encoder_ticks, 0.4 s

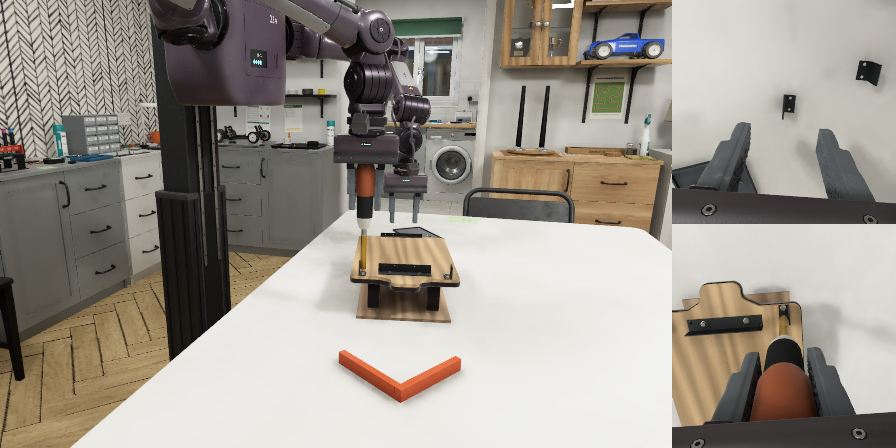R joints 106 45 -123 99 -67 7 35, 486 -244 217, 0 -1 -100, -95 -31 1, 34. L joints 84 37 -118 96 -59 -8 -100, 442 181 91, 0 0 -100, -92 -39 0, 50. Torso joints 823. Base. Camera 778 -1045 395, -39 89 -25, 92 40 1
3249,2558,646,3180,1290,2130,2441,34,3000,2472,704,3138,1382,1954,913,50,823,0,0,2048

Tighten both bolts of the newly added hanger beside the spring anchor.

3243,2556,645,3176,1295,2126,2440,0,3000,2472,704,3138,1382,1953,913,50,823,0,0,2048
